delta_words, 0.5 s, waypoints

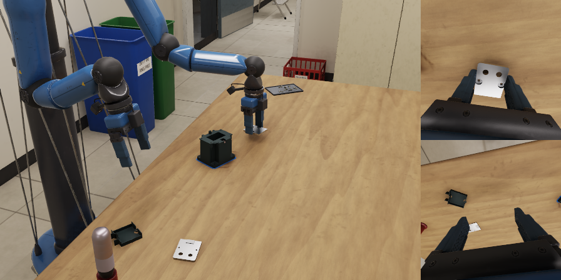R -204 564 1018, 22 97 -8, 36 0 93, 88. L 147 696 1437, 3 100 -3, 62 0 78, 55. Base. Camera 737, -1 46 89, 100 2 0

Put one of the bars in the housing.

R right 0 tipaway 0 L left 32 up 61 near 36 tipaway 1 cw 30 close 10 B500500500
